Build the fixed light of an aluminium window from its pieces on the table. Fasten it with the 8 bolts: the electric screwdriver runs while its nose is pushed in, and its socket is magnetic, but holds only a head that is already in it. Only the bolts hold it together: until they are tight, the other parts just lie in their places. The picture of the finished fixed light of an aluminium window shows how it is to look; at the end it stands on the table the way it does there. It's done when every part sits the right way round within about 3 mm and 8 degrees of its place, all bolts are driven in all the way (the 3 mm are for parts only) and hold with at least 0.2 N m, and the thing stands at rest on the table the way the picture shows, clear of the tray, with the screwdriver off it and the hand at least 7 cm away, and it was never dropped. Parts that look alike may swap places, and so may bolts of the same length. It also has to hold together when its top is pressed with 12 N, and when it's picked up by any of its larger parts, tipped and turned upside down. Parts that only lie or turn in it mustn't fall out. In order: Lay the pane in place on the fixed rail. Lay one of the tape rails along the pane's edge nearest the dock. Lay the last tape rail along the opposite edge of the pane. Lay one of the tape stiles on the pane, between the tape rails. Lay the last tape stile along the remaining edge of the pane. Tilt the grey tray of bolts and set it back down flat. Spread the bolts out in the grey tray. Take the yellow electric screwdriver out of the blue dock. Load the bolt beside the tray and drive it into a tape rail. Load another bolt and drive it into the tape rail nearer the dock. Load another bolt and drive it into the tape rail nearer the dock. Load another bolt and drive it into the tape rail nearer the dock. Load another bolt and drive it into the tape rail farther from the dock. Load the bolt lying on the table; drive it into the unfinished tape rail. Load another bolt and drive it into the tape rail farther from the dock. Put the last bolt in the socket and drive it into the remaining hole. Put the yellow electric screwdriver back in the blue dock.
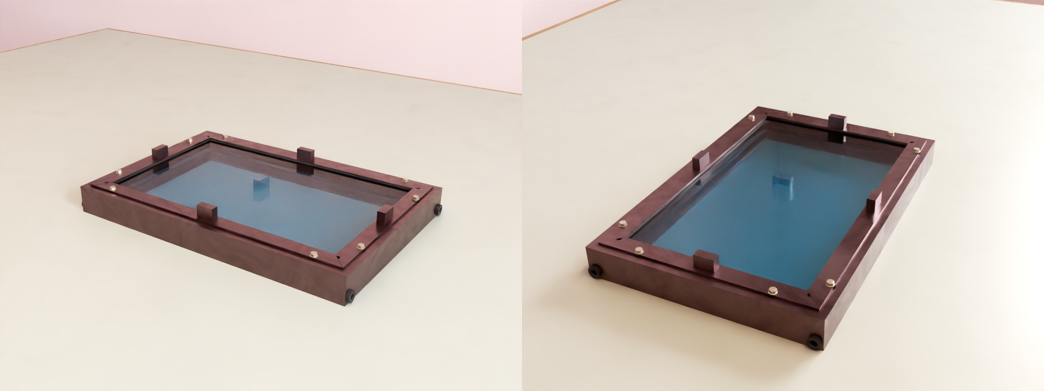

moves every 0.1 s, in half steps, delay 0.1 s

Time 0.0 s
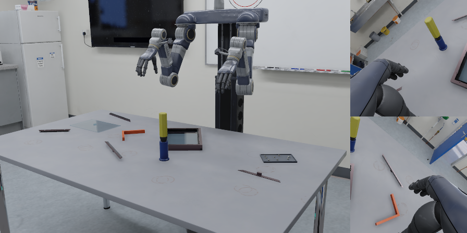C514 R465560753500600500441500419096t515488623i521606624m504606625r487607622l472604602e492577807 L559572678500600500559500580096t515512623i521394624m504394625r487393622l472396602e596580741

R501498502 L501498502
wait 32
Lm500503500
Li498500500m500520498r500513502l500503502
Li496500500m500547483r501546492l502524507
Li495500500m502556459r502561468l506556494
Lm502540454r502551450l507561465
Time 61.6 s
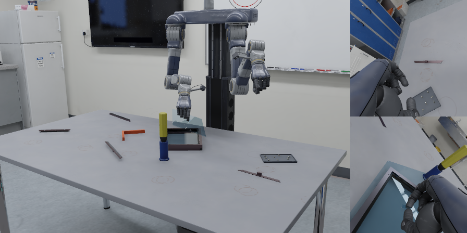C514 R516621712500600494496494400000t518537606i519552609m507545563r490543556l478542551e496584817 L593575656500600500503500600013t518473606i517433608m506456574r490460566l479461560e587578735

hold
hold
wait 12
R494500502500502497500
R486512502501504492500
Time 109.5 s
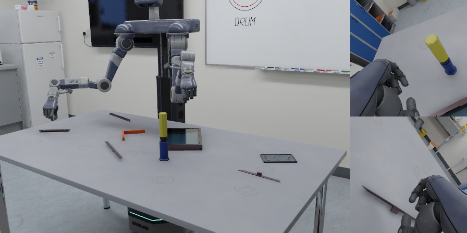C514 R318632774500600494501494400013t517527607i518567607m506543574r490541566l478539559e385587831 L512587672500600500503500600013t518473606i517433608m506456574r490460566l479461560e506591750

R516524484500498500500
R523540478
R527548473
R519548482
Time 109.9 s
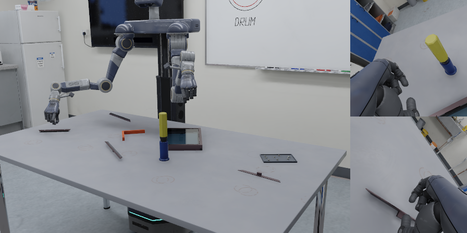C514 R322638770501600494502494400013t517527607i518567607m506543574r490541566l478539559e387588831 L512587672500600500503500600013t518473606i517433608m506456574r490460566l479461560e506591750

R508540491
R503526495
R501512492
R501504489
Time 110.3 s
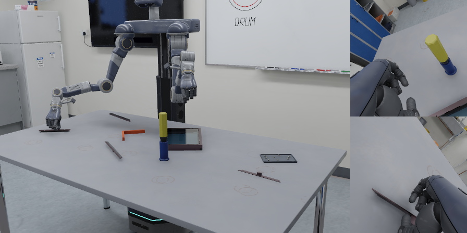C514 R323646767501600494502494400013t517527607i518567607m506543574r490541566l478539559e388588830 L512587672500600500503500600013t518473606i517433608m506456574r490460566l479461560e506591750

R503500487
R503498487
R500496487
R501492489
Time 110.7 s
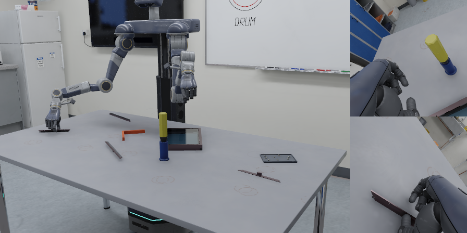C514 R324647764500600494502494400013t517527607i518567607m506543574r490541566l478539559e387587828 L512587672500600500503500600013t518473606i517433608m506456574r490460566l479461560e506591750

R502488493
R500478503
R495468512
R486460527
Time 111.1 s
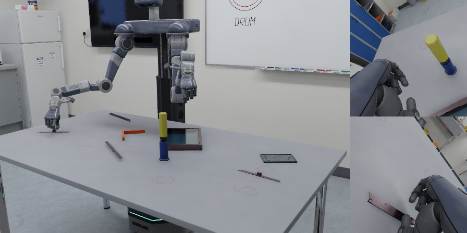C514 R323643763500600494502494400013t517527607i518567607m506543574r490541566l478539559e387587828 L512587672500600500503500600013t518473606i517433608m506456574r490460566l479461560e506591750

R478458539
R478466536
R485476526
R495486512
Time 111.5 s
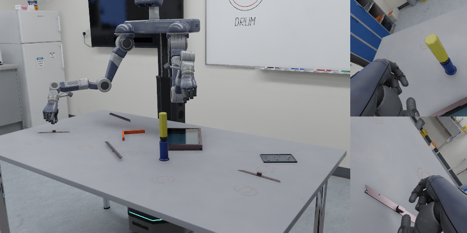C514 R319635770500600494502494400013t517527607i518567607m506543574r490541566l478539559e385587830 L512587672500600500503500600013t518473606i517433608m506456574r490460566l479461560e506591750

R499494506
hold
hold
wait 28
R500504497
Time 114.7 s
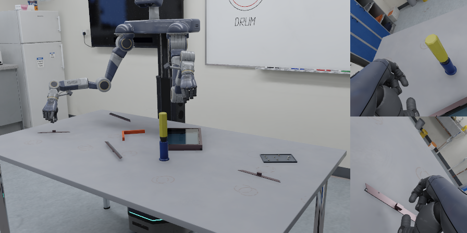C514 R319634771500600494502494400013t517527607i518567607m506543574r490541566l478539559e385587830 L512587672500600500503500600013t518473606i517433608m506456574r490460566l479461560e506591750

R502514490
R503528485
R503540479
R503540482
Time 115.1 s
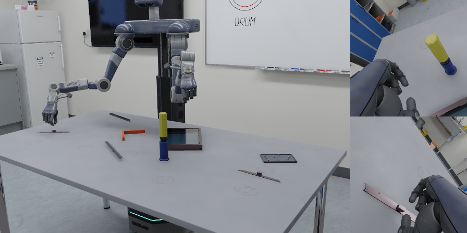C514 R319639768500600494502494400013t517527607i518567607m506543574r490541566l478539559e384586829 L512587672500600500503500600013t518473606i517433608m506456574r490460566l479461560e506591750

R502532490
R500522497
R500516500
R501512502
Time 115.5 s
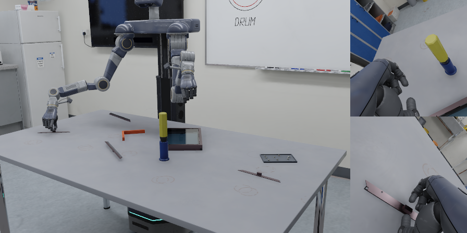C514 R319646766500600494502494400013t517527607i518567607m506543574r490541566l478539559e383585828 L512587672500600500503500600013t518473606i517433608m506456574r490460566l479461560e506591750

hold
hold
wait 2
R501500502
hold
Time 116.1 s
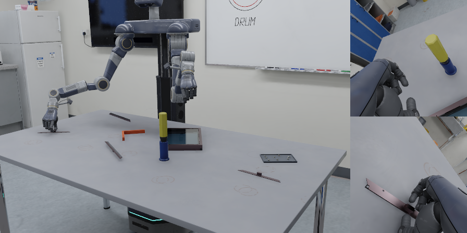C514 R319647766500600494502494400013t517527607i518567607m506543574r490541566l478539559e383585827 L512587672500600500503500600013t518473606i517433608m506456574r490460566l479461560e506591750

R502498499
R502498499t500503500i500496500
Rt500504500i500495500
R501500502t500504500
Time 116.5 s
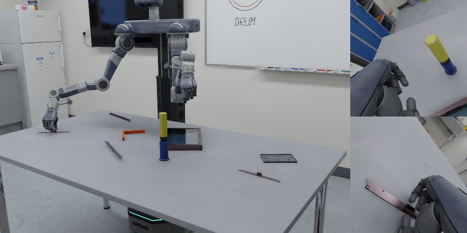C514 R319647766500600494502494400013t517527607i518566607m506543574r490541566l478539559e383585827 L512587672500600500503500600013t518473606i517433608m506456574r490460566l479461560e506591750

Rt500503500i501495500
Ri501495500
Rt500502500i501495500
Rt500503500i500495500
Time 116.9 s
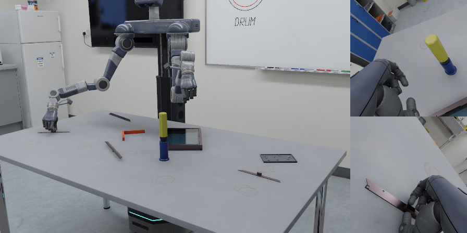C514 R319647766500600494502494400004t517532607i519559608m506543574r490541566l478539559e383585827 L512587672500600500503500600013t518473606i517433608m506456574r490460566l479461560e506591750

Rt500503500i500495500
Rt500503500i500495500
Rt500503500i501495500
Rt500500499i500499499
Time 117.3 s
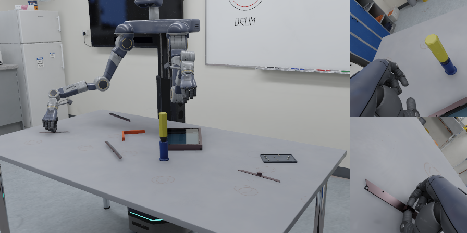C514 R319647766500600494502494400000t517535607i519555608m506543574r490541566l478539559e383585827 L512587672500600500503500600013t518473606i517433608m506456574r490460566l479461560e506591750

Rt500500498i500498498m500500498r500500498l501500499
Ri500499498m500500497r500500497l501501498
Rt501503499i501497499
Rm500500497r500500497l500500498
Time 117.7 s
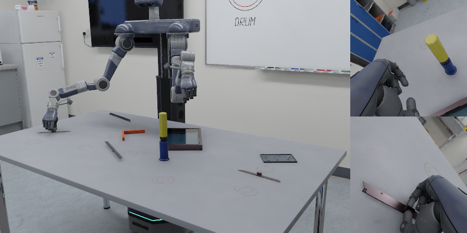C514 R319647766500600494502494400000t517534606i519554608m506543573r490541565l479539558e383585827 L512587672500600500503500600013t518473606i517433608m506456574r490460566l479461560e506591750

hold
Rt500502499i500498499l500500499
hold
hold
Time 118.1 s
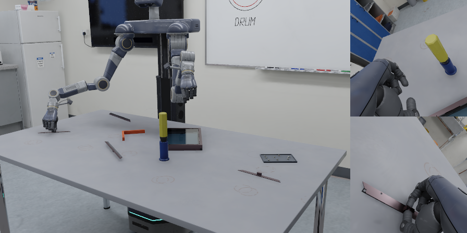C514 R319647766500600494502494400000t518535607i519554608m506543570r490541562l479539556e383585827 L512587672500600500503500600013t518473606i517433608m506456574r490460566l479461560e506591750

hold
hold
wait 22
R501492502
R501480502
